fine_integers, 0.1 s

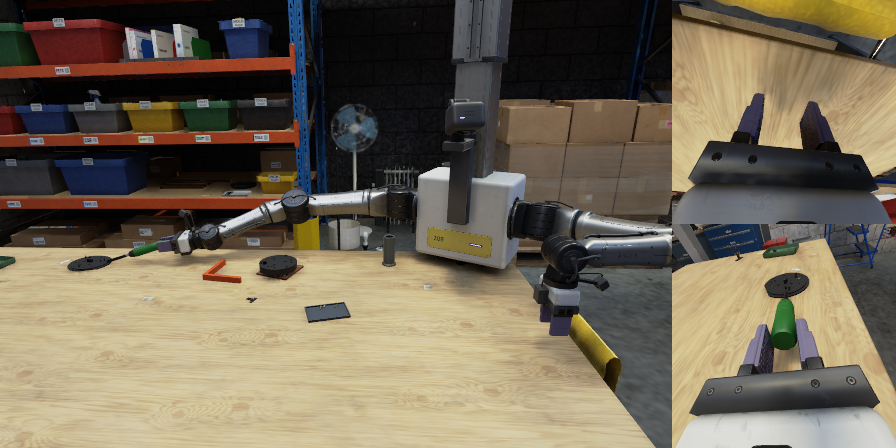R 553 -912 64, 61 -78 -11, -79 -62 1, 30. L 380 330 55, 0 0 -100, 87 50 0, 46. Base. Camera 1361 417 583, -78 -55 -31, -57 82 -3
55293,-91187,6427,17879,-8645,15899,3024,38017,32976,5462,-15701,-27164,-14,4637,0,0,0

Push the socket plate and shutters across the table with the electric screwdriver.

55403,-91387,6370,17979,-8669,15850,2034,38043,32952,5464,-15702,-27166,-9,4637,-3,0,0
